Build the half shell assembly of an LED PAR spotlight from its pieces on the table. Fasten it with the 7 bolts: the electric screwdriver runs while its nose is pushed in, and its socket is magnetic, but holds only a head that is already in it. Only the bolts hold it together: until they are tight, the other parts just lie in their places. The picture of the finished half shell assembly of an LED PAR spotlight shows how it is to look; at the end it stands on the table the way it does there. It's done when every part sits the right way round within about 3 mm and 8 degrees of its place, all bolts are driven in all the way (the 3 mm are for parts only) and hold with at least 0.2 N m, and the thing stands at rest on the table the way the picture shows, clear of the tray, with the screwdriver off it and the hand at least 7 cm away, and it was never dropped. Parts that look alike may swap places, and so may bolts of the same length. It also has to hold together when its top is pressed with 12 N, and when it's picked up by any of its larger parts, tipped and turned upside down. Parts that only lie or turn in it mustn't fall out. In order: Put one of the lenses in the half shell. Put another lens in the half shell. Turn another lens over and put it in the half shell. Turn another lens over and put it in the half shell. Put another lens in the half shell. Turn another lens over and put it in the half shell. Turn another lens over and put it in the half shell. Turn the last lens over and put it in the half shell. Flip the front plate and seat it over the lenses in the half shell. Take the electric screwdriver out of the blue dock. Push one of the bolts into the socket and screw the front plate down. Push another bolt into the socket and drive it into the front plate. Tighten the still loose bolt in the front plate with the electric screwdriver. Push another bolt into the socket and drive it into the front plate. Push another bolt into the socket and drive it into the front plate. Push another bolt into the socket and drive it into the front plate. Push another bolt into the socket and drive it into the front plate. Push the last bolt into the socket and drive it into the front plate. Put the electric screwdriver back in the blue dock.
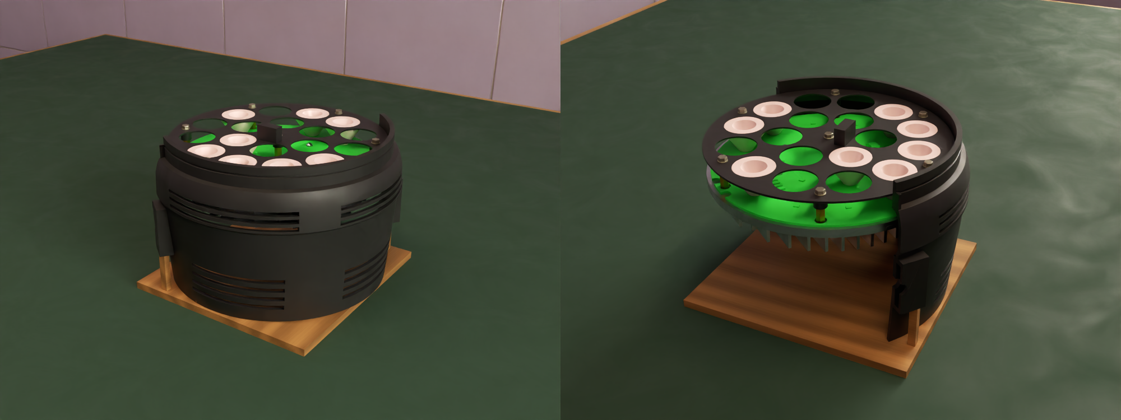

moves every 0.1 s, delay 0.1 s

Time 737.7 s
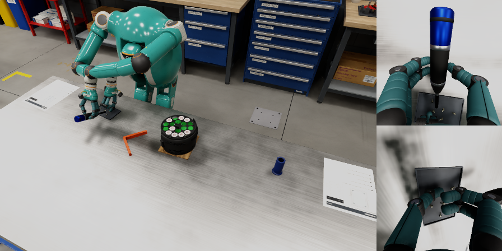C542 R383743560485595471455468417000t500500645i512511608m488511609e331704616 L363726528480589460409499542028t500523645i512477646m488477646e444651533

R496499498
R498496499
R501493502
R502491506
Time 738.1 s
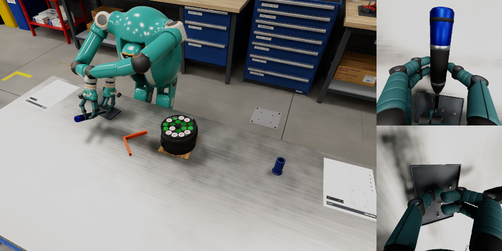C542 R382742559485595471455468417000t500500645i512511608m488511609e330703616 L363726528480589460409499542028t500523645i512477646m488477646e444651533

R503492515e496496500
R503494523e489491500
R502496524e487487499
R501497520e489487498
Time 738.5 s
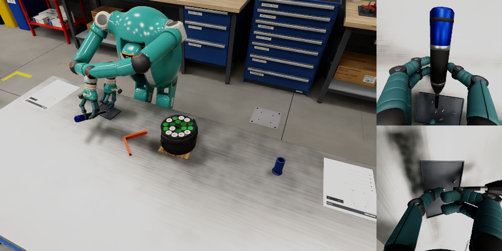C542 R383739567485595471455467417000t500500645i512511608m488511609e326700616 L363726528480589460409499542028t500523645i512477646m488477646e444651533

R501498512
hold
hold
R500500500
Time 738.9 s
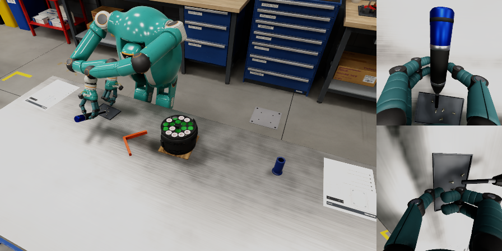C542 R383738571485595471455467417000t500500645i512511608m488511609e325698616 L363726528480589460409499542028t500523645i512477646m488477646e444651533

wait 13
Lm500520492
hold
R499500499500499500500
R495501495500494500500
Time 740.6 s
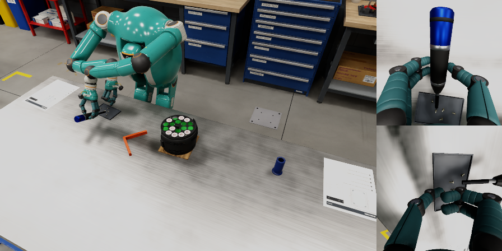C542 R383738571485595471456468416000t500500645i512511608m488511609e325698616 L363726528480589460409499542028t500523645i512477646m488477646e444651533

R491503491500488500500
R487504486500483500500e480481504
R485505484500480500500
R487506486500482500500
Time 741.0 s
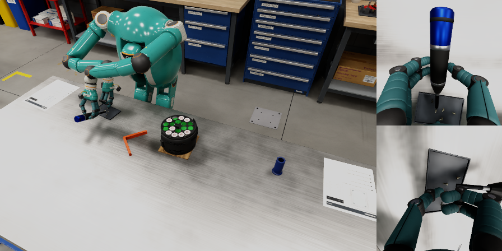C542 R378740565492595469476468408000t500500645i512511608m488511609e317691618 L363726528480589460409499542028t500523645i512477646m488477646e444651533

R491507490500487500500 Lm500520493
R496507494499493500500
R500505497
R503503497
